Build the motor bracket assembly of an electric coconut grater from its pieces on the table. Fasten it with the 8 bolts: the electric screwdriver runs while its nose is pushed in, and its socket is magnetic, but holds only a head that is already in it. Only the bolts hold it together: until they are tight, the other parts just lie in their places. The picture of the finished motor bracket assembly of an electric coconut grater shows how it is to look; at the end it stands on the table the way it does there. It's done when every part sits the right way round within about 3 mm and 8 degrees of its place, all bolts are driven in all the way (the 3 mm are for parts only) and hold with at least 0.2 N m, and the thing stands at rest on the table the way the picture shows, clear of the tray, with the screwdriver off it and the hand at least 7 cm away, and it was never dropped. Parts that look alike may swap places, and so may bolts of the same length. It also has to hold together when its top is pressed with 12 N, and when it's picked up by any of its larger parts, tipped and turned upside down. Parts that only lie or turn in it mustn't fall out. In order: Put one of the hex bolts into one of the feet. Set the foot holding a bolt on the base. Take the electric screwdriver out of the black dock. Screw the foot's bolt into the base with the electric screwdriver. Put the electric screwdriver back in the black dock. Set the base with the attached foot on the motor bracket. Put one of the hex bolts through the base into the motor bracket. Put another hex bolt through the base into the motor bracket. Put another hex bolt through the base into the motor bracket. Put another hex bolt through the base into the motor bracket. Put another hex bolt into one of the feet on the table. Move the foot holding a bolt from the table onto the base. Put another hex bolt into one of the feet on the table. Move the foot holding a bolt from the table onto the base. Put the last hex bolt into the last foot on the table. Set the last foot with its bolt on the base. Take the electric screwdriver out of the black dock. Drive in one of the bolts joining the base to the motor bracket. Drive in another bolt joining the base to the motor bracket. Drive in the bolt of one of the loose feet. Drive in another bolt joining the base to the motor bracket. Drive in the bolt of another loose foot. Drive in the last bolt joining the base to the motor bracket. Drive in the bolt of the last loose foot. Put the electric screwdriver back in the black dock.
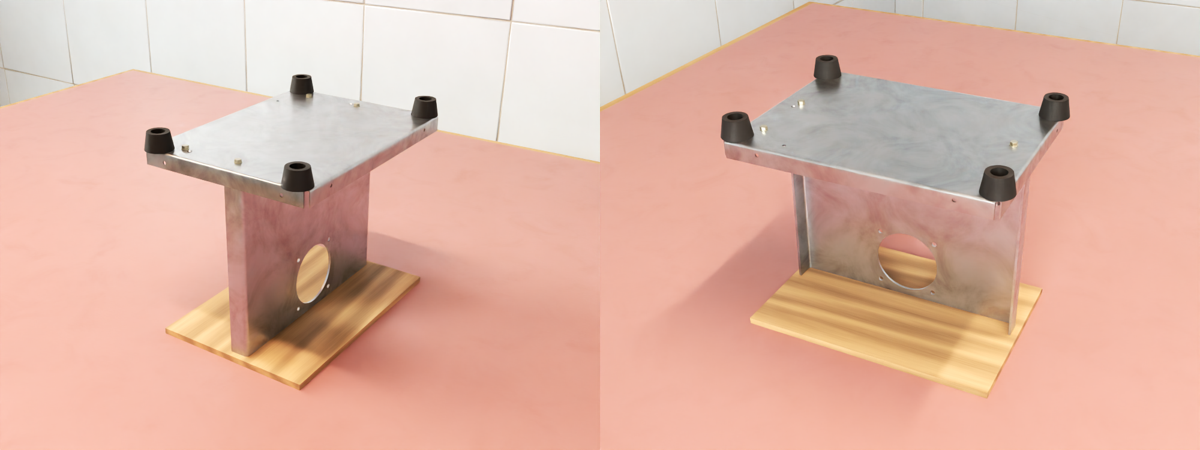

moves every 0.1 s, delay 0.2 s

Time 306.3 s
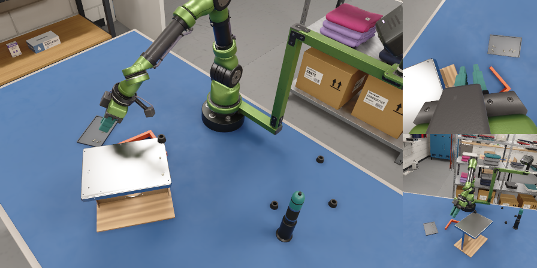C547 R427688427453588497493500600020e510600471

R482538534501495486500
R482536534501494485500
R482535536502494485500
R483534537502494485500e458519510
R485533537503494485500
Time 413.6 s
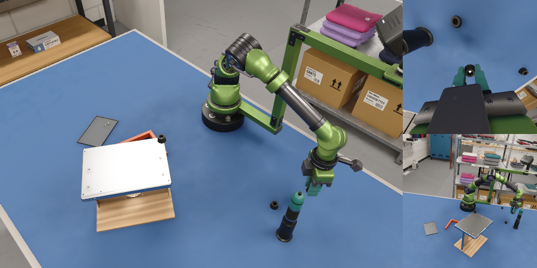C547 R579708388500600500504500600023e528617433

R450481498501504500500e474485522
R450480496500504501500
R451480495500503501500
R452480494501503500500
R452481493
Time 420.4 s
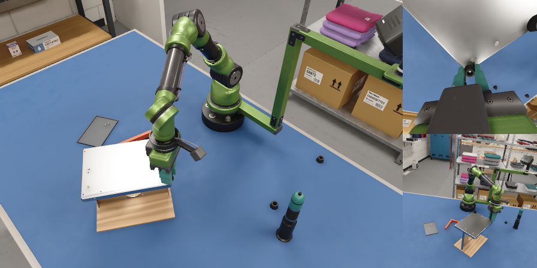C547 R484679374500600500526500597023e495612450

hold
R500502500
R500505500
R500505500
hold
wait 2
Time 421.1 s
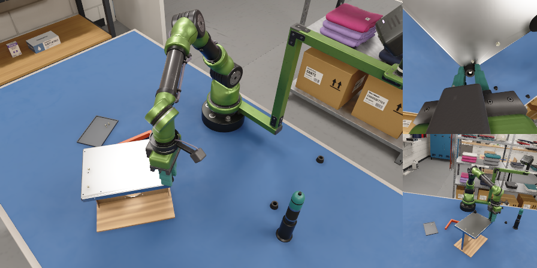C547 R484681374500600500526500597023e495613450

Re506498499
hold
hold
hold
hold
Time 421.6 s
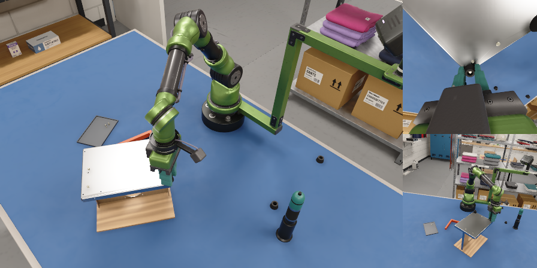C547 R484681374500600500526500597023e497612450

hold
hold
hold
hold
hold
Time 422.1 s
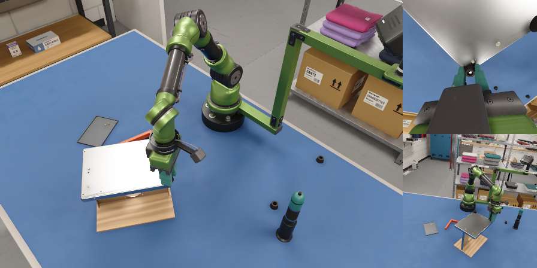C547 R484681374500600500526500597023e497612450

hold
hold
hold
hold
hold
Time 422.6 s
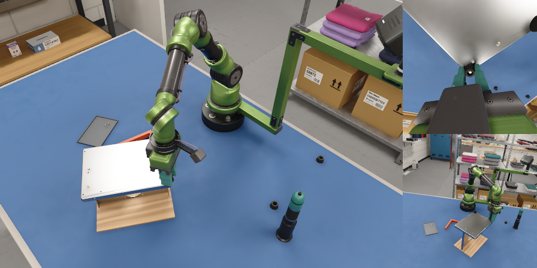C547 R484681374500600500526500597023e497612450

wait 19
R500500500500500500514
R500500500500500500510
hold
hold
hold
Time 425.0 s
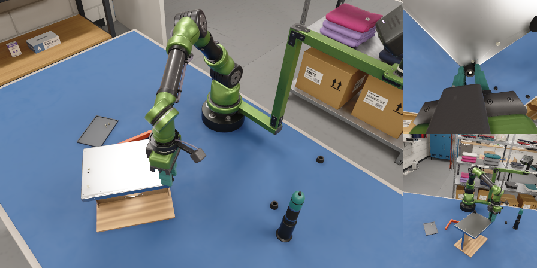C547 R484681374500600500526500597023e497612450

hold
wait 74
R499495500
R499489501500500500503
R495482506
R489479513500501500494
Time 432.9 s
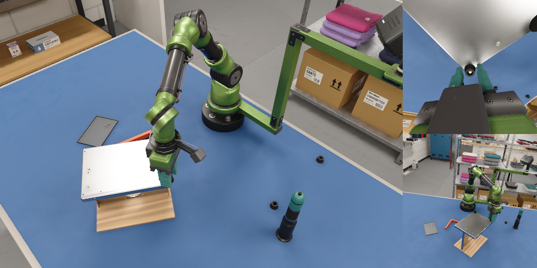C547 R483679374500600500526500597033e497612450

R481480523
R475485532500500500489
R471487539
R469488542500500500489
R469493543
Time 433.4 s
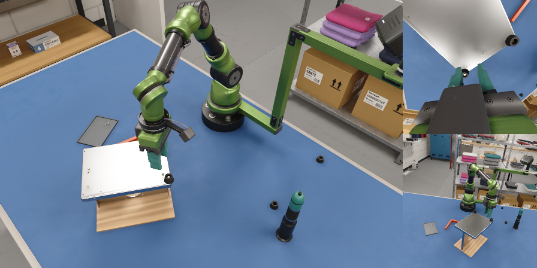C547 R474670385500600500526500597023e499606461

R469498543501500500495
R470504544
R471508544500501500497
R472513543
R473517542
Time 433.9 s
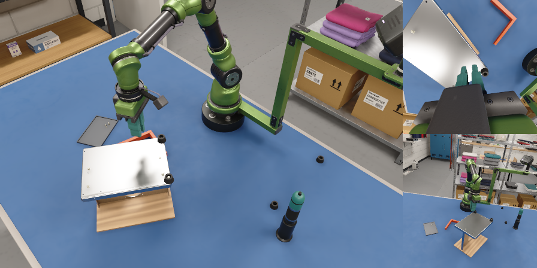C547 R456669411500600499527501596008e503602472

R475522542
R476526541501500500492
R476528540e491502510
R477529539
R478531538
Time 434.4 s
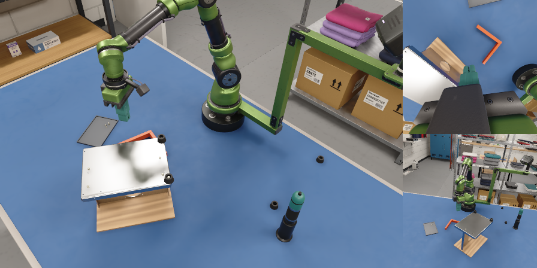C547 R444680430500600500527500596000e502602478

R478531537
R478532536
R478533534
R478536533
R479537532
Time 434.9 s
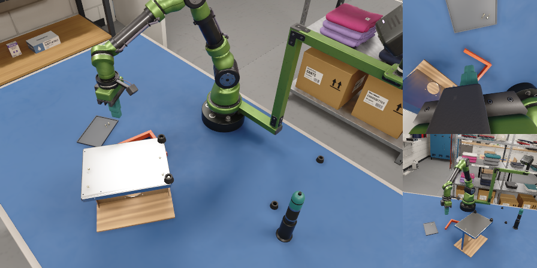C547 R430698452500600500527500596000e492605482

R480537531500501501500e474515513
R480537529
R483533524
R487527518
R493520511
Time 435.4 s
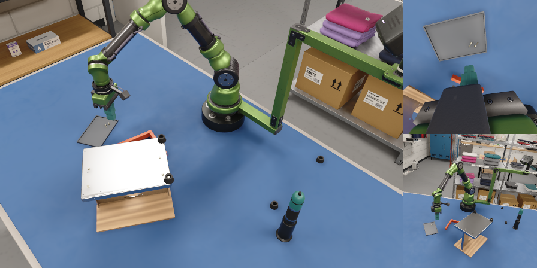C547 R420718467500600500528500596000e478613487

R498515505
R500508501
hold
hold
hold
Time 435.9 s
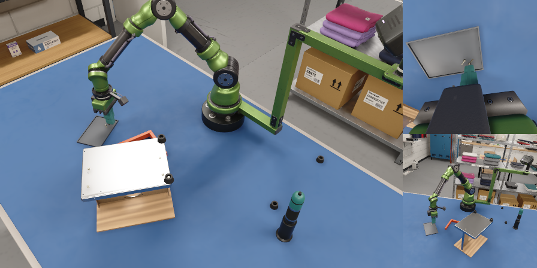C547 R418725470500600500528500596000e474617488

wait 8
R500503500
R500505501
R499506501
R497505501
R494503502
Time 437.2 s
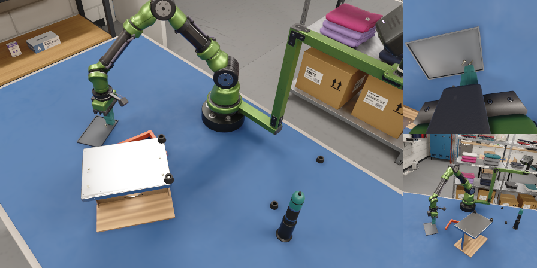C547 R418726471500600500528500596000e474617488

R492501503
R492501503
R491501503
R491501503
R491501503
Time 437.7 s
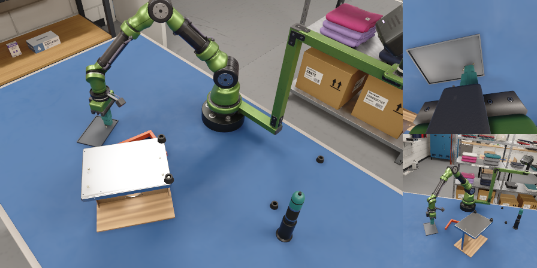C547 R414727472499600500528500596000e471619488

R491501503
R491501503500500500514
R492500503500500500507
R493498503500500500513
R496495502
